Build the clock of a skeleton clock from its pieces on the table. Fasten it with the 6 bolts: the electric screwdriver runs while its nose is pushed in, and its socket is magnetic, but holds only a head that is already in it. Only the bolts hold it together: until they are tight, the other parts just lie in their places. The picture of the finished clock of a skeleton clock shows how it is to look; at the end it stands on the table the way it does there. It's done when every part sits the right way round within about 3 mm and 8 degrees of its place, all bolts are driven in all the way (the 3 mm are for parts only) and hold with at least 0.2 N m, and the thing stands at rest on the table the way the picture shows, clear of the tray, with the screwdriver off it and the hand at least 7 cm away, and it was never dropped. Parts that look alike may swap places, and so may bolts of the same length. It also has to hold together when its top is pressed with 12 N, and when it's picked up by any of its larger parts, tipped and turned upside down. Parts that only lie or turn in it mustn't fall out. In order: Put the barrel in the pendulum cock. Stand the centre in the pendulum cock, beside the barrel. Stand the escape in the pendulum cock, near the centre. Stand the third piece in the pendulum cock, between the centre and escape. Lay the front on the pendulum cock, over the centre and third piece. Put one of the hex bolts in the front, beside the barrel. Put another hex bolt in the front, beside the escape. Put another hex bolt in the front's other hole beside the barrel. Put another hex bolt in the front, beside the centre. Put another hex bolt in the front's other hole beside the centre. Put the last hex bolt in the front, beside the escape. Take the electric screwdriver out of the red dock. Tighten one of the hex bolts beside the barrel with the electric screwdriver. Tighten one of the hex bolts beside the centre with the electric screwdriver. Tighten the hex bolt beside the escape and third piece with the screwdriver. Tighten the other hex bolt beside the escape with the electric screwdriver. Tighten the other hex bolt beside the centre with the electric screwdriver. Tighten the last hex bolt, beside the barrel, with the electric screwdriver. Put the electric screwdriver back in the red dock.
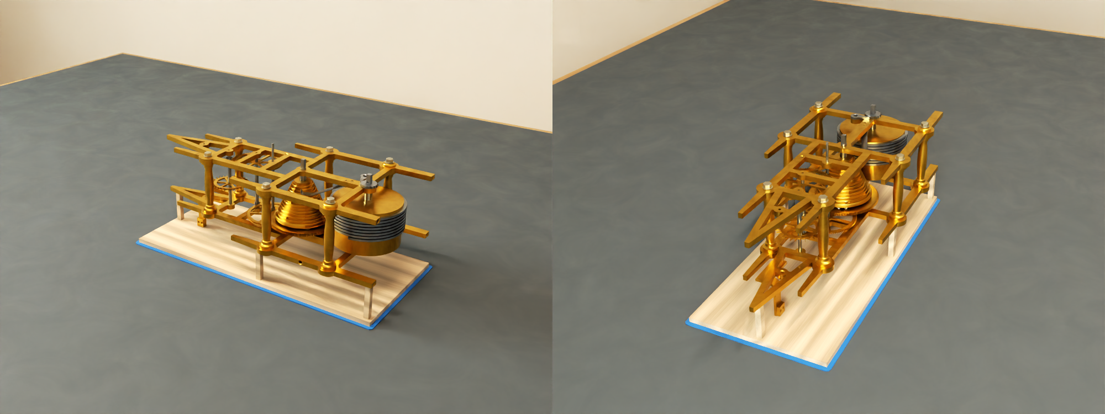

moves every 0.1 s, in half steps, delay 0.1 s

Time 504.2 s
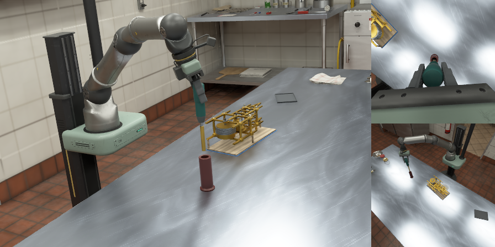C518 R507596591528596507524500403035e447556664

R520496540
R530496562
R536492581
R539488590
R543490595
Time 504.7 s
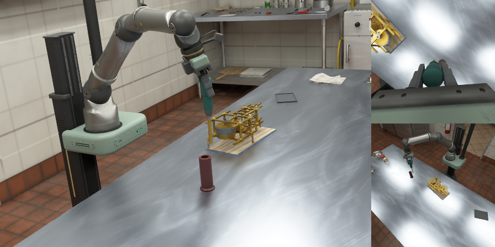C518 R516594611528596507524500403035e448544679

R548494596
R548496596
R546494596500500500500
R546492596
R546490598
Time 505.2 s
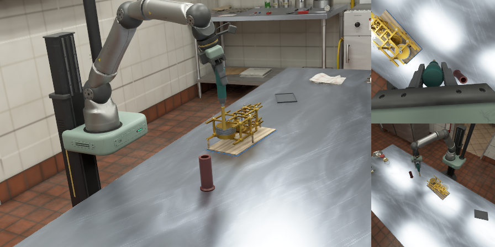C518 R528593635528596507524500403035e448536695

R546492598
R546492596
R543496589
R537500578
R526508552
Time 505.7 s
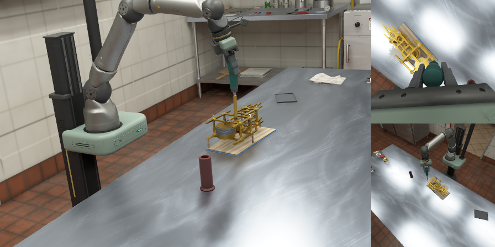C518 R539592660528596507524500403035e449533707

R514518523
R504516505
hold
hold
hold
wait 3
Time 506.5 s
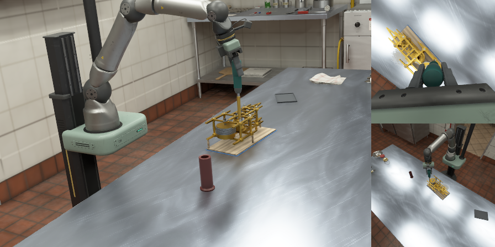C518 R541595663528596507524500403035e449533708

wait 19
R499500498
R499502498
R499504498
hold
R498502501
R498500501
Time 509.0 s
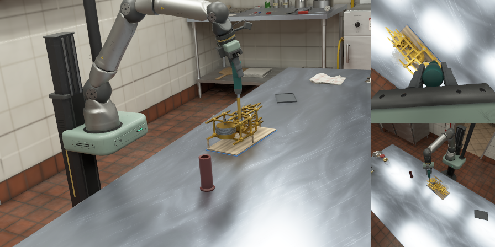C518 R541596663528596507524500403035e449533707

hold
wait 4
R500502500
R500506500
R500508500
R500510500
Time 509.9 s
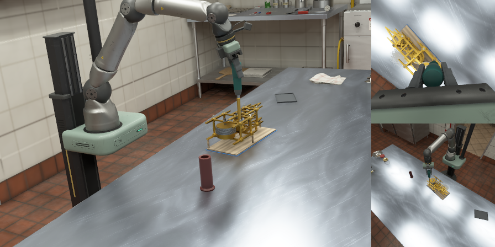C518 R541597663528596507524499403035e449533708

R500512500
hold
R500510500
R500512500
hold
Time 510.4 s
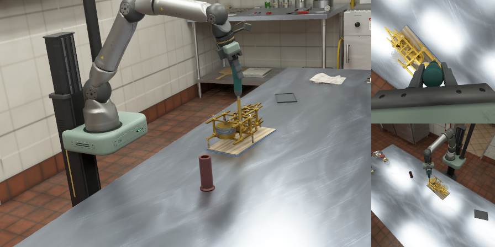C518 R541598663528596506524499403035e449533708

R501510502
R501510502500500500500
R501510502
R501510502
hold
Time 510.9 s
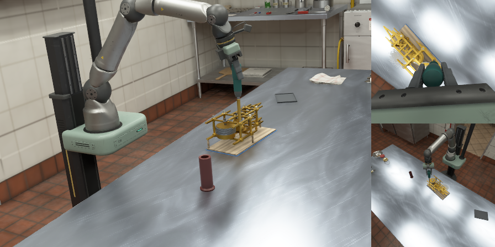C518 R541598663528596506524499403035e449533708

R501510502
R500512500
hold
hold
hold
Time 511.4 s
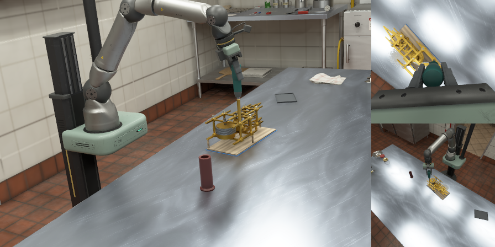C518 R541599663528596506524499403035e449533708

R503510501
R503512501
hold
hold
R501512502
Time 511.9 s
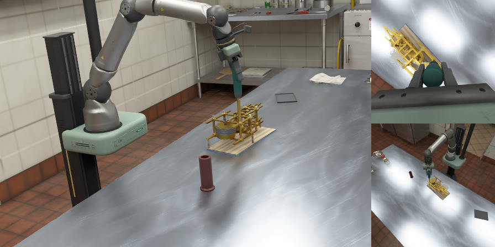C518 R541599663528596506524499403035e449533708

hold
hold
R502512499
hold
hold
